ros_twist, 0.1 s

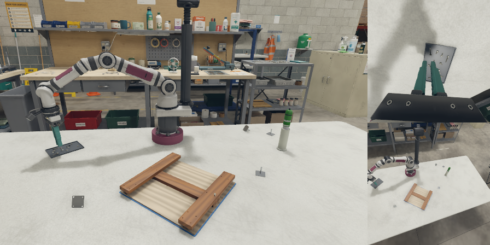R 119 -505 816, -1 3 -100, -77 -64 -1, 10. Camera 1093 -66 1278, -92 13 -36, 13 99 2

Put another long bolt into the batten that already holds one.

twist: {linear: {x: -0.102, y: -0.111, z: -0.030}, angular: {x: -0.29, y: 0.25, z: -0.30}}
gripper: {position: 0.010}
